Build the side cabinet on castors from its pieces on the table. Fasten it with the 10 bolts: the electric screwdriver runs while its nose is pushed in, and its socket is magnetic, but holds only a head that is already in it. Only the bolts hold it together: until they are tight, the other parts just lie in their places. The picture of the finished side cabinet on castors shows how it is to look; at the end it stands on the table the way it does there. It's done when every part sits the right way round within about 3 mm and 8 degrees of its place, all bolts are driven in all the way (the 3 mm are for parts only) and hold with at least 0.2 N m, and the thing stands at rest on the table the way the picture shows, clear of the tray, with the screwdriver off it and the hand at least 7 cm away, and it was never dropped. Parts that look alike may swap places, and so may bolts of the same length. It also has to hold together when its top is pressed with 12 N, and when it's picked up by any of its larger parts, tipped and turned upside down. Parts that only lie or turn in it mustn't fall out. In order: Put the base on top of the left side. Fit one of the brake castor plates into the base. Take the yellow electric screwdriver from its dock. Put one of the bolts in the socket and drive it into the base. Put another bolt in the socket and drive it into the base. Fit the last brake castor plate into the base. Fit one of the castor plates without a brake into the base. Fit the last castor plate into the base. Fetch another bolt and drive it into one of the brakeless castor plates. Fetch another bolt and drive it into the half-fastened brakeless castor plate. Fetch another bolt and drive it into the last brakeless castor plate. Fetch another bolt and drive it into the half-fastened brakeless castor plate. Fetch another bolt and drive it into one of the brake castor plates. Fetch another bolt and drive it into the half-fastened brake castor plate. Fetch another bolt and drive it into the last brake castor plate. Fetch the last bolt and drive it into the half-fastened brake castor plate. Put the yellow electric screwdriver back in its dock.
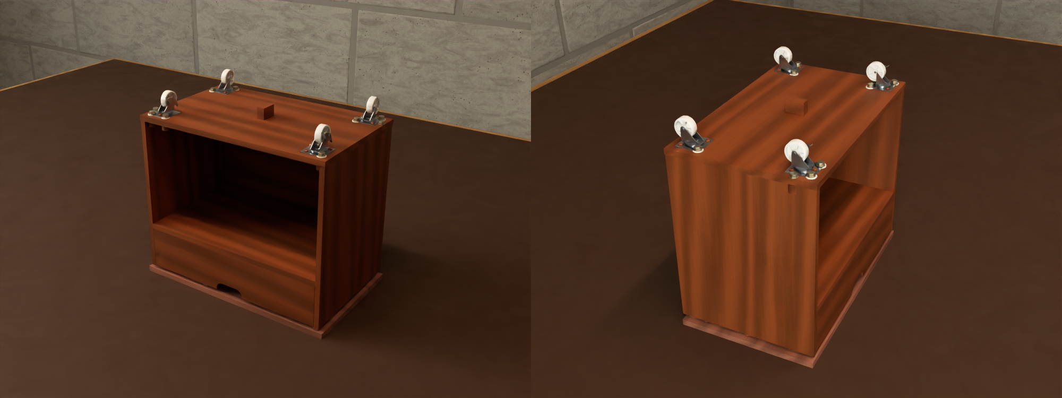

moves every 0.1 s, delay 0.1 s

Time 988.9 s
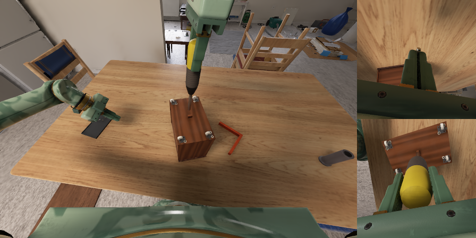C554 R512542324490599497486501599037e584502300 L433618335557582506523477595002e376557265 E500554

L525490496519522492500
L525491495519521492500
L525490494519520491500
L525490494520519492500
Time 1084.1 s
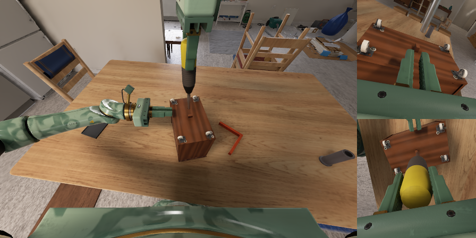C554 R508542324498600499487501599037e577498299 L496589325599510508510480403010e387564278 E500554

L477510507472495508500
L477510508473494508500e495473503
L477510508473493508500
L477510507473493508500
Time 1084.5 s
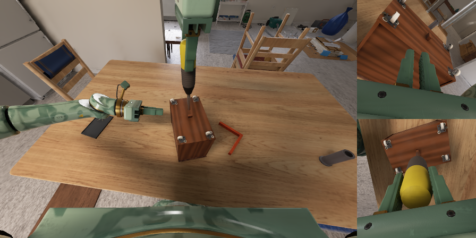C554 R508542323498600498486501599037e577498299 L487593328597524508520445419010e383554278 E500554

L477510506474492508500
L477510506474491509500
R500498499 L476510505474490509500
L476510505475489508500
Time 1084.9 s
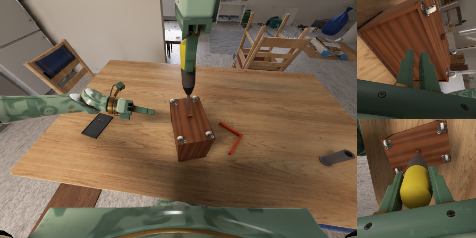C554 R508542323498600498486501599037e577498299 L477598331593537508536422449010e382545279 E500554

L476510506475488508500
L475510507476487508500
L475510506476486509500e499489499
L475510506476485509503e498496497
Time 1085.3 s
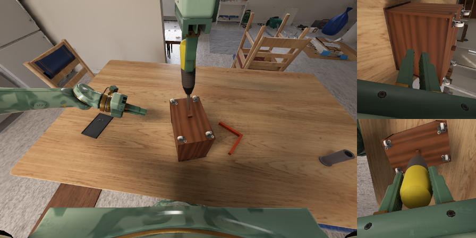C554 R508542323498600498486501599037e577498299 L466603334587549507550414487010e382538279 E500554

L477510507477485508500e499499498
L477511508478484508497e500499500
L478511506478483509500e499500500
L478509506478482509500
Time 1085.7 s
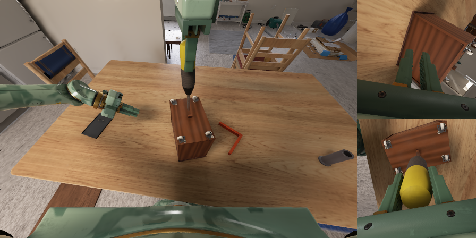C554 R508542323498600498486501599037e577498299 L456608337579561507558423527010e381537278 E500554

L477508505479481508500e499499498
L476508505480481508500e499502498
L475510505481480509500
L475510506481480509503e500499501
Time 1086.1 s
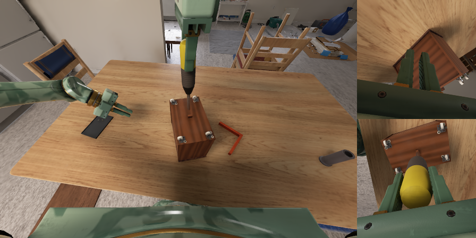C554 R508542323498600499486501599037e577498299 L446612339569572506553443563010e381537278 E500554

L475509506482479508500e499503499
L475510505483478508497
L475508505484477509500e501500501
L475509505484477509500
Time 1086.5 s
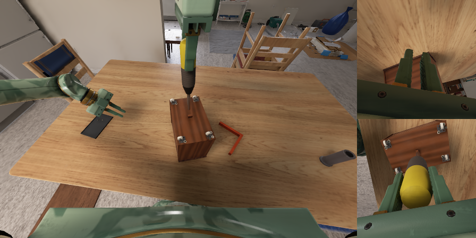C554 R508542323498600498486501599037e577498299 L434616341557582505531472591010e381537278 E500554

L475510507485477509500
L476510508487476509500e503502504
L476509506487475509500
L476508505488475509503e503503503
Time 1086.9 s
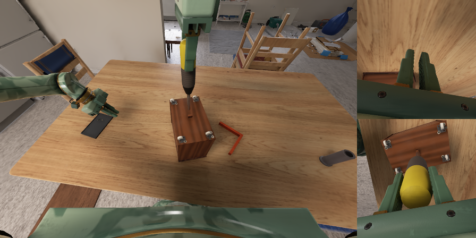C554 R508542323498600498486501599037e577498299 L423621344545589505500495600010e382537279 E500554

L476507507489475509503
L476508507490475509497
L475509507490474509500e504504506
L475508507491474509500
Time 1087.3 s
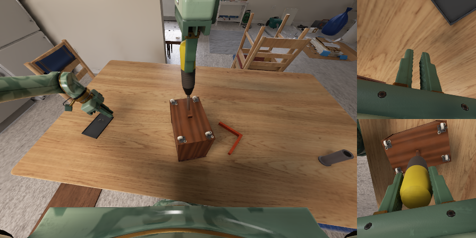C554 R508543324498600498486501599037e577498299 L414624346534594504469507595009e384538281 E500554

L474509507493474509500
L474507507494473509500e505503505
L474508505494473509500
L475508506495473510503e506507506
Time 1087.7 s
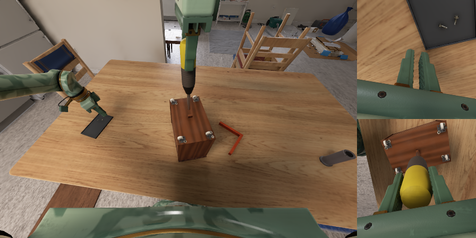C554 R508542323498600498486501599037e577498299 L404627348520598503435511575009e385539283 E500554

L476508507496473510503
L476508506497473509503
L479509505497476508503
L484510503498481507503
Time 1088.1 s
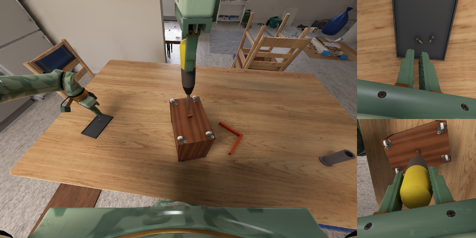C554 R508542323498600498486501599037e577498299 L394631351507600501410505543009e388542286 E500554

L492511502499490504503
L497510500500496502497e503511501
L500506500
hold
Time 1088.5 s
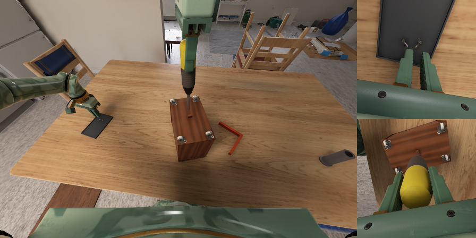C554 R508542323498600498486501599037e577498299 L389635352500600500404500526012e391546289 E500554

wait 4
L500499499
hold
hold
hold
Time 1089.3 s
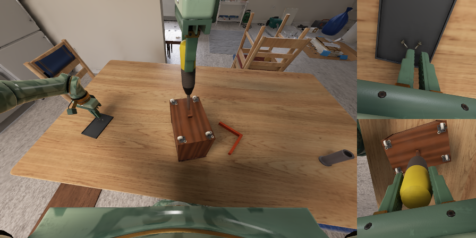C554 R508542323498600498486501599037e577498299 L389636352500600500403500526009e391547289 E500554

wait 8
L500502498500501500500
L500504497
L500505498
L500505499
L501505499
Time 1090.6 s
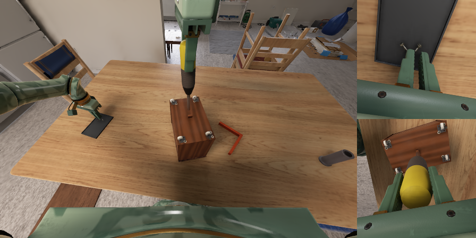C554 R508542323498600498486501599037e577498299 L389638352500600500404500527009e391548289 E500554

L501505500
L500505500
L500505500
L501505499
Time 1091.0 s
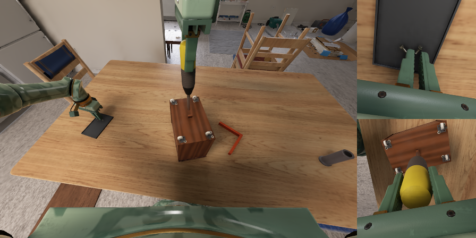C554 R508542323498600498486501599037e577498299 L389640352500600500404500527009e392549289 E500554

L500505499
hold
L500499499
hold
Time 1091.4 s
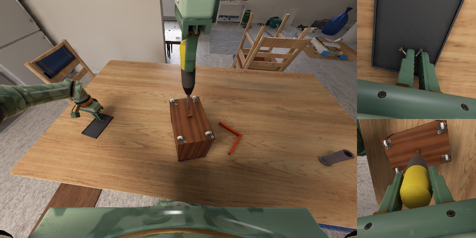C554 R508542323498600499486501599037e576498299 L389642352500600500404500527009e393551290 E500554

hold
L500499500500500500500
hold
hold
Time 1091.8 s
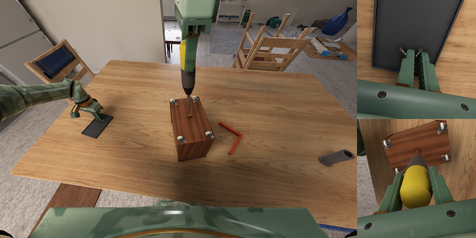C554 R508542323498600498486501599037e577498299 L390642352500600500404500527009e393550289 E500554

hold
L500499499500500500497
hold
L500499499500500500497
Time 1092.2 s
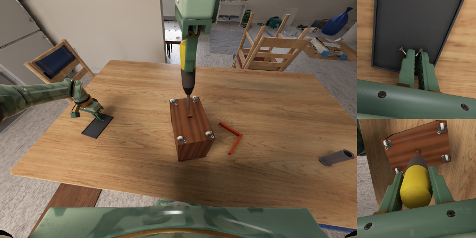C554 R508542323498600498486501599037e577498299 L390642352500600499404500527002e393550290 E500554

hold
hold
L500499500500500500506
hold
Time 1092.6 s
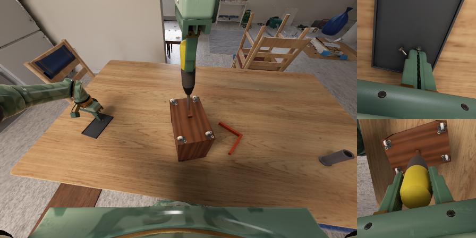C554 R508542323498600498486501599037e577498299 L390642352500600499404500527002e393550289 E500554

hold
L500500499
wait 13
L500498499
L500493499
L501487499500501499500
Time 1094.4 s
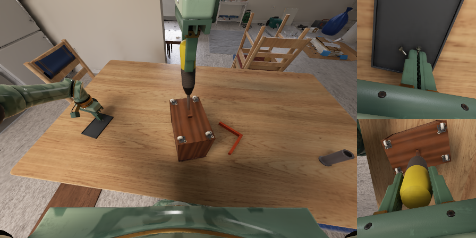C554 R508542323498600498486501599037e577498299 L389641351500600499404500527002e392550289 E500554

L506481498501506498500
L512478497502513496500
L519481495502520493500
L524486493503525491500
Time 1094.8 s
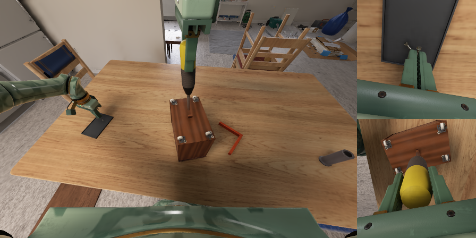C554 R508542323498600498486501599037e577498299 L392635351503600501407502536002e389546287 E500554

L526489492504527491500
L524489491504527491500
L524490491505527490500
L524490492506528490500
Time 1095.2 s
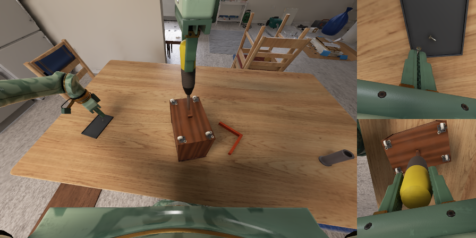C554 R508542323498600498486501599037e577498299 L402630348515599502427510567002e385543283 E500554

L525490493507527491500
L526490494508527491500
L527490493509526491500
L527489493510526491500
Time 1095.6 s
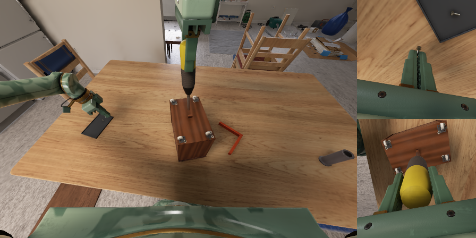C554 R508542323498600498486501599037e577498299 L412626346529596503460509591002e383543280 E500554

L526489493511526491500
L525490493511525491500
L526491493512525491500
L527490492514524491500
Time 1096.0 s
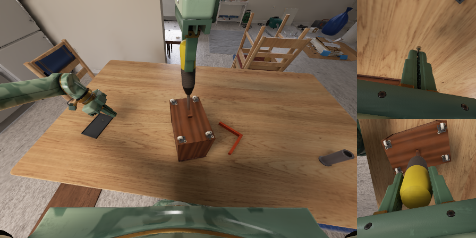C554 R508542323498600498486501599037e577498299 L423622344542590504497497600002e381544277 E500554

L527489492515524491500
L526489492515523491500
L526489493516523491500
L525490492517523491500
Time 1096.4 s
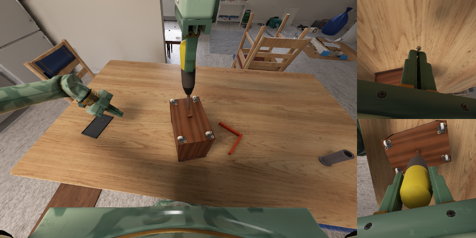C554 R508542323498600498486501599037e577498299 L434618342555584505529475592002e380546275 E500554

L524490493518522491500
L524490493518521491500e499503498
L525490493519520492500
L526490493520520492500
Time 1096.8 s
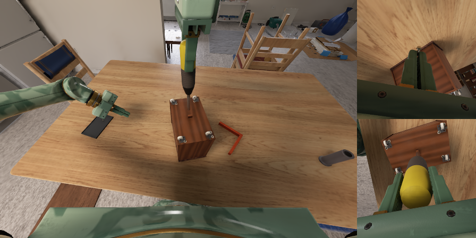C554 R508542323498600498486501599037e577498299 L445614339566575506551449569002e379548274 E500554

L525489491521519491500
L525488491521518491500
L524488492522517491500
L525488492523517492500
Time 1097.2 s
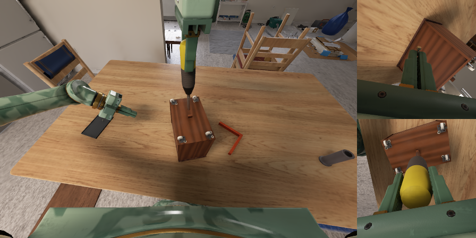C554 R508542323498600498486501599037e577498299 L455610336576565507559427535002e379551273 E500554

L526489492523516492500
L526489493523515492500
L524489493524515491500
L523489493525514491500
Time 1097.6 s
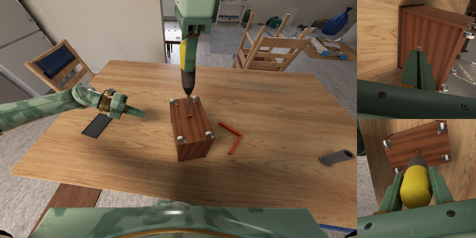C554 R508542323498600498486501599037e577498299 L466605334584553508554416495002e379556272 E500554

L524489493526513491500
L524488493526511492500
L523488493526510492500
L523488493526510492500
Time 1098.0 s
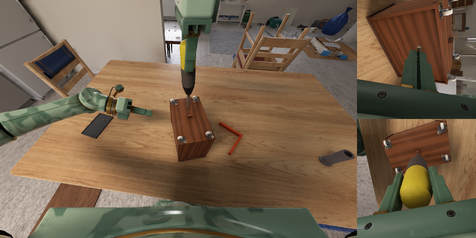C554 R508542323498600498486501599037e577498299 L476600331591540508539420455002e381562272 E500554

L524489493527509492500
L525489493527508492500
L525489492527507491500
L524489492527506491500
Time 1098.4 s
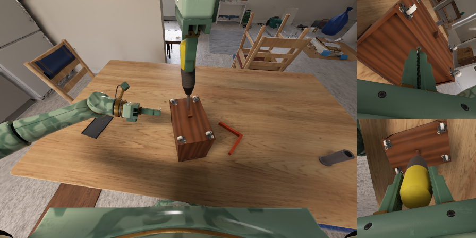C554 R508542323498600498486501599037e577498299 L488595328596525509522444420002e385571272 E500554

L523488492528505492500
L524487493528505492500
L524487492528504492500
L524490491525503492500
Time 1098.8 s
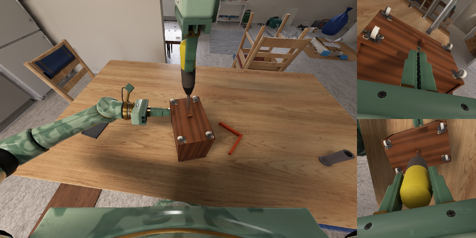C554 R508542323498600498486501599037e577498299 L498590325599510508510478403002e391581271 E500554

L525498493518502495500e518517503
L525506497510501497500
L520509500504501499500
L514509500
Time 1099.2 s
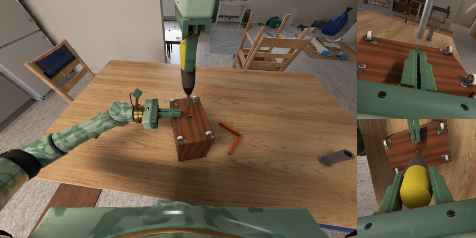C554 R508542323498600498486501599037e577498299 L507589323600503507507500400002e397586272 E500554

L507507500
L503505499
L500503499
L500501499
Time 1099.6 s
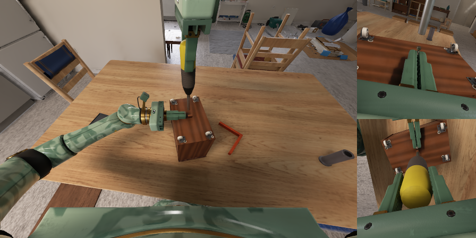C554 R508542323498600498486501599037e577498299 L510593323600502506506501400002e400588273 E500554

hold
hold
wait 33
R496501499
R491505499
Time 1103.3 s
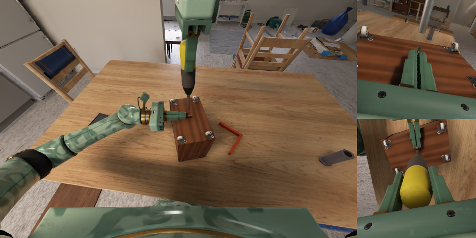C554 R508543323498600498486501599037e577498299 L510593323600502506506500400002e400589273 E500554

R490507498
R493506498
R497504498 L500498499
R500502499
